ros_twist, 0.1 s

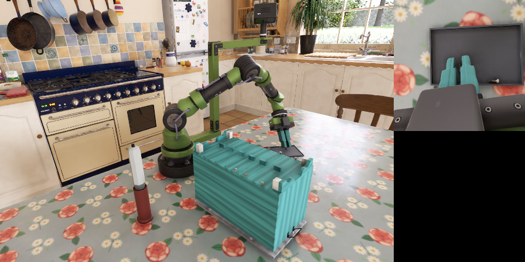R 191 437 26, 50 -24 -83, -43 -90 0, 10. Camera 718 -415 500, -75 53 -39, 59 80 -5

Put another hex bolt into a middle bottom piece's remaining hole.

twist: {linear: {x: 0.008, y: -0.003, z: -0.006}, angular: {x: 0.00, y: 0.00, z: 0.00}}
gripper: {position: 0.010}
